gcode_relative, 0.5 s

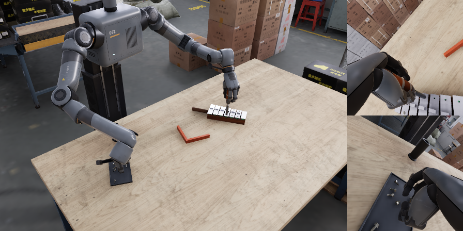R 454 -357 21, -3 1 -100, -76 65 3, 3, tips 17 33 107, 25 60 109, 6 44 75, -13 40 67. L 604 270 151, -1 0 -100, -87 50 1, 26, tips 19 -24 123, 25 -65 123, 6 -68 123, -14 -43 56. Base. Camera 1246 -891 991, -53 60 -59, 75 66 -1

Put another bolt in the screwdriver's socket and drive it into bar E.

T1 G91 G1 X0.0 Y0.0 Z0.0 A0.0 B0.0 C0.0 S2.7
T2 G91 G1 X2.5 Y2.0 Z3.9 A0.2 B-0.2 C0.0 S26.3
T2 M100 (middle) 0.0 1.3 -0.5
